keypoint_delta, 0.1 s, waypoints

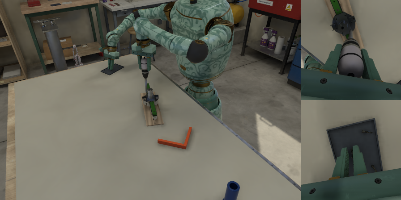R -323 751 1506, -17 96 -22, -77 0 63, 10. L -55 540 1066, 0 100 0, -90 0 44, 36. Base. Camera 779, -3 57 82, 100 5 0

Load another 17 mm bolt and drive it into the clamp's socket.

R500499500 L500503500531501483468500514 B500499500
